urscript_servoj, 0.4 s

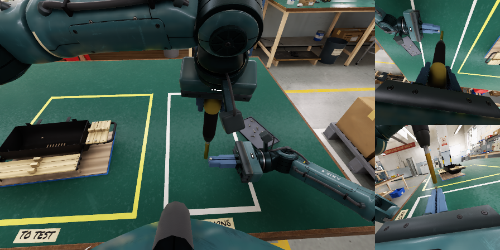R joints 22 48 -50 92 -29 58 -108, 393 -92 69, 0 100 4, 100 0 -1, 2. L joints 102 6 -81 106 78 -96 89, 400 -72 266, 43 -7 -90, 17 98 0, 35. Torso joints 334. Base. Camera 111 -5 505, 70 -4 -71, -6 -100 0
servoj([0.3877, 0.8292, -0.8650, 1.6066, -0.5131, 1.0100, -1.8926]) # right
rq_move(251) # right
servoj([1.7791, 0.0969, -1.4186, 1.8449, 1.3624, -1.6821, 1.5529]) # left
rq_move(173) # left
set_torso([0.334])
set_base([0.000, 0.000, 0.0000])

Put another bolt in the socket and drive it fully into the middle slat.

servoj([0.3891, 0.8279, -0.8685, 1.6131, -0.5185, 1.0002, -1.8871]) # right
rq_move(255) # right
servoj([1.7801, 0.0991, -1.4166, 1.8464, 1.3642, -1.6837, 1.5520]) # left
rq_move(255) # left
set_base([0.000, 0.000, -0.0001])
